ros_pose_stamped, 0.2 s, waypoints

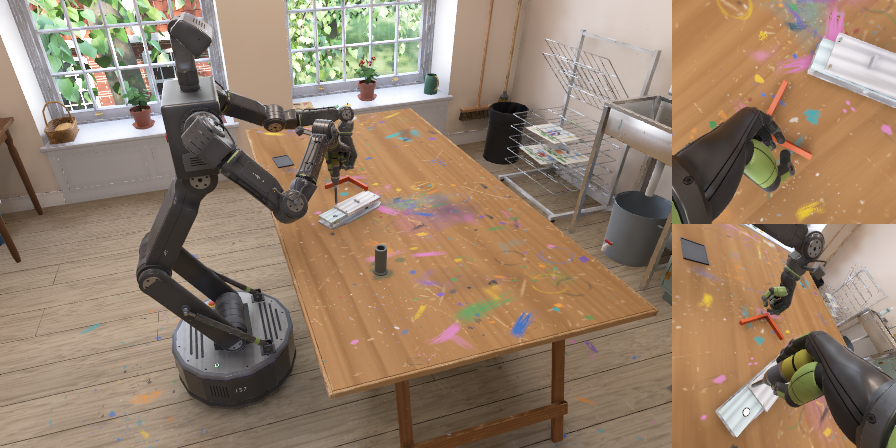R 471 -35 198, -1 1 -100, 64 77 0, 26, tips 16 28 123, 24 68 125, 6 69 125, -10 43 56, -22 42 51. L 548 198 83, -67 -14 -73, -74 23 63, 3, tips 18 -34 106, 18 -60 108, 7 -44 74, -10 -40 66, -21 -39 60. Base. Camera 92 -1551 980, 20 81 -55, 96 -26 -3
right_pose: {position: {x: 0.4715, y: -0.0345, z: 0.1979}, orientation: {x: -0.340, y: -0.940, z: -0.004, w: 0.007}}
right_gripper: {position: 0.0258}
right_thumb: {thumb_x: 0.0158, thumb_y: 0.0277, thumb_z: 0.1233}
right_index: {index_x: 0.0241, index_y: 0.0679, index_z: 0.1249}
right_middle: {middle_x: 0.0057, middle_y: 0.0693, middle_z: 0.1250}
right_ring: {ring_x: -0.0100, ring_y: 0.0434, ring_z: 0.0561}
right_little: {little_x: -0.0216, little_y: 0.0416, little_z: 0.0510}
left_pose: {position: {x: 0.5482, y: 0.1976, z: 0.0828}, orientation: {x: 0.595, y: -0.714, z: -0.172, w: 0.327}}
left_gripper: {position: 0.0034}
left_thumb: {thumb_x: 0.0176, thumb_y: -0.0336, thumb_z: 0.1060}
left_index: {index_x: 0.0180, index_y: -0.0603, index_z: 0.1079}
left_middle: {middle_x: 0.0065, middle_y: -0.0437, middle_z: 0.0740}
left_ring: {ring_x: -0.0096, ring_y: -0.0401, ring_z: 0.0663}
left_little: {little_x: -0.0212, little_y: -0.0390, little_z: 0.0595}
base: {forward: 0.0000, left: 0.0000, turn_left: 0.000}

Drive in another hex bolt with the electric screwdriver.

right_pose: {position: {x: 0.4705, y: -0.0349, z: 0.1975}, orientation: {x: -0.340, y: -0.940, z: -0.004, w: 0.006}}
right_gripper: {position: 0.0108}
right_thumb: {thumb_x: 0.0179, thumb_y: 0.0529, thumb_z: 0.1143}
right_index: {index_x: 0.0217, index_y: 0.0547, index_z: 0.1213}
right_middle: {middle_x: 0.0059, middle_y: 0.0560, middle_z: 0.1200}
right_ring: {ring_x: -0.0102, ring_y: 0.0428, ring_z: 0.0555}
right_little: {little_x: -0.0212, little_y: 0.0415, little_z: 0.0511}
left_pose: {position: {x: 0.5480, y: 0.1975, z: 0.0829}, orientation: {x: 0.595, y: -0.714, z: -0.172, w: 0.326}}
left_gripper: {position: 0.0031}
left_index: {index_x: 0.0179, index_y: -0.0604, index_z: 0.1078}
left_middle: {middle_x: 0.0065, middle_y: -0.0438, middle_z: 0.0735}
left_ring: {ring_x: -0.0096, ring_y: -0.0402, ring_z: 0.0659}
left_little: {little_x: -0.0211, little_y: -0.0389, little_z: 0.0595}
base: {forward: -0.0001, left: 0.0000, turn_left: 0.000}
